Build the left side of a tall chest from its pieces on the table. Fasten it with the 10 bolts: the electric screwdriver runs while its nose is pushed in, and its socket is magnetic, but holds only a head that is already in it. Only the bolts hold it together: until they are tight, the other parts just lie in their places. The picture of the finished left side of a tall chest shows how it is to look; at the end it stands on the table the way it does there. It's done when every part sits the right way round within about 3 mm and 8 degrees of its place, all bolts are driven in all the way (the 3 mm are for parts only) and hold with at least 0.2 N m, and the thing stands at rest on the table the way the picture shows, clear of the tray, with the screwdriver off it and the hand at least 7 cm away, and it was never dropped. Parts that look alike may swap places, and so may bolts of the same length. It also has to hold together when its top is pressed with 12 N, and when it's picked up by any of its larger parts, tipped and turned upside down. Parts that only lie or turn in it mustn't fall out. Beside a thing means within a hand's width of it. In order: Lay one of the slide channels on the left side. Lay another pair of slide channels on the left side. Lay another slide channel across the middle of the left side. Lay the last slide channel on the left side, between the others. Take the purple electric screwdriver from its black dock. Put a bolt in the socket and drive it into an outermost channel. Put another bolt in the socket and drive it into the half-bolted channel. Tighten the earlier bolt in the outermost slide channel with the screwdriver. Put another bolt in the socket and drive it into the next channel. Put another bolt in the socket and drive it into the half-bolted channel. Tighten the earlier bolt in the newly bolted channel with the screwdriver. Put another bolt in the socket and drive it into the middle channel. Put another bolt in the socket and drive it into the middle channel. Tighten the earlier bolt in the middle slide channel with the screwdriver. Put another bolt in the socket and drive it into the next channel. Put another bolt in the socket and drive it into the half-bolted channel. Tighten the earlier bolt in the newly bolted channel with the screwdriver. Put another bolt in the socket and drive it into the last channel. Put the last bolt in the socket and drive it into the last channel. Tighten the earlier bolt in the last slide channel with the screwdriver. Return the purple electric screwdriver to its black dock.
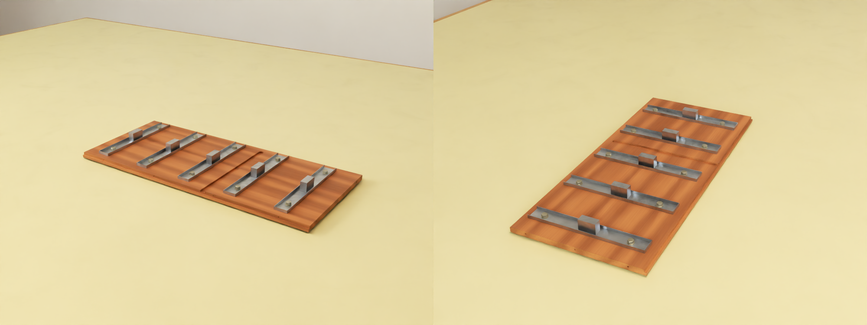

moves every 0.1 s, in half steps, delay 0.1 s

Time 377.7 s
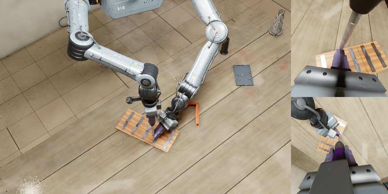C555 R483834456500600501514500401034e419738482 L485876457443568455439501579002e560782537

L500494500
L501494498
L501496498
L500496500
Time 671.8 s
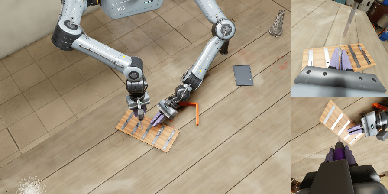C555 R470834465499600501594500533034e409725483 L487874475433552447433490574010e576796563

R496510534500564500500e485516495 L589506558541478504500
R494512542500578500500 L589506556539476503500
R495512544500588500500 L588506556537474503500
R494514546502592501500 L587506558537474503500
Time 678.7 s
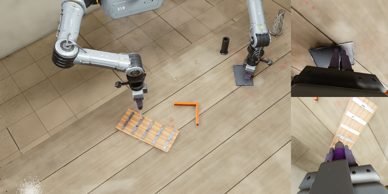C555 R467851490501600500514500401034e402747480 L615889556501600501463501407010e604766606

L500508500
R501500502 L501504498
L501502498
R499498502
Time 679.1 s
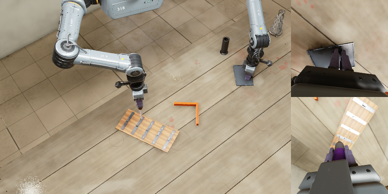C555 R467852490501600500514500401034e402747480 L615891556501600501463501407010e604767605

R498498499 L500500500
hold
R501500498
hold
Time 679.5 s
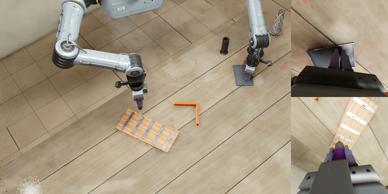C555 R467852490501600500514500401034e402747480 L615891556501600501463501407010e604766605

R500500500
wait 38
R500500500
hold
R500500500
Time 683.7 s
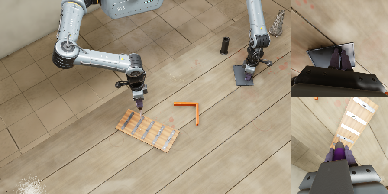C555 R467852490501600500514500401034e402748480 L615891556501600501463501407010e604766605

R498500499 L500502500
R499500498
hold
R502500499
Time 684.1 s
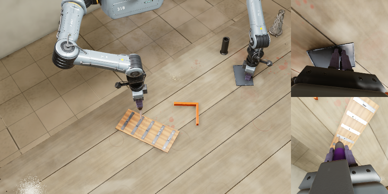C555 R467852490501600500514500401034e402748481 L615891556501600501463501407010e604767605

hold
hold
R499498502 L500502500
hold
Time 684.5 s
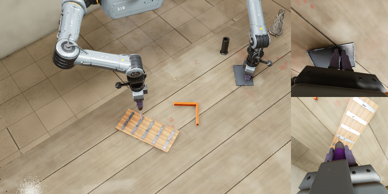C555 R467853490501600500514500401034e402748481 L615891556501600501463501407010e604767605

hold
R498500499 L502500499
L502500499500500500490
R500500500
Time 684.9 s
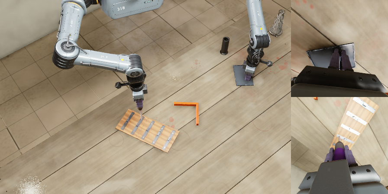C555 R467853490501600500514500401034e402748481 L616891556501600501463501407010e604767605

hold
hold
hold
hold
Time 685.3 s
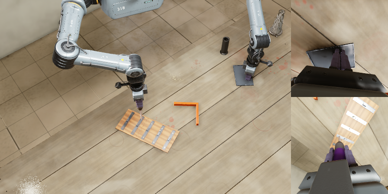C555 R467853490501600500514500401034e402748481 L616891556501600501463501407006e604767605

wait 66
L498498501
L496488501
L487482502
L472488504498500499500
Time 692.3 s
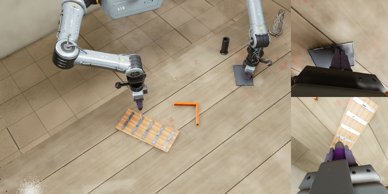C555 R467853490501600500514500401034e402748481 L614889556501600501463501407006e604765606

L463498505
L472510504
L483514501
L491512502
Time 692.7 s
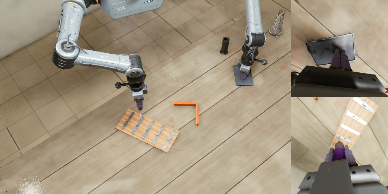C555 R467853490501600500514500401034e402748481 L608890557501600500463500407006e604765607

L499508502501500498514
R500500500 L502504501501500498505
hold
hold
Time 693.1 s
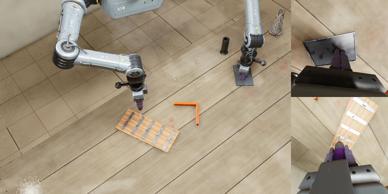C555 R467853490501600500514500401034e402748481 L608891557502600500463501407010e604766607

hold
hold
L500496500
L500486500
L500480500500494500500
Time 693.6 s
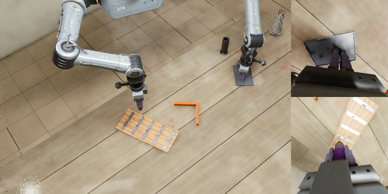C555 R467853490501600500514500401034e402748481 L608890557502600500463501407011e604765607

L502484501498482499503
L502490501498466499500
L502496499497444497500
L505498497495428496500
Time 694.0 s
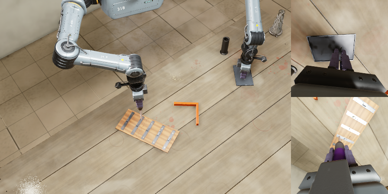C555 R467853490501600500514500401034e402748481 L608887557504600499490499401014e605764609

L505500497494416498496
L507500496492410498500
L506500495492408498500
L507500498492408500506
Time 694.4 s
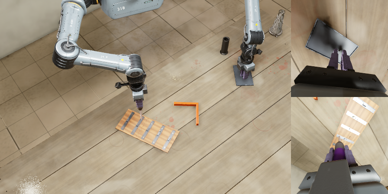C555 R467853490501600500514500401034e402748481 L610887556507600497562493422010e604764611

L506500495490408499500
L506498495488408498500
L506498495487410500500
L505500497487410502500e502496501
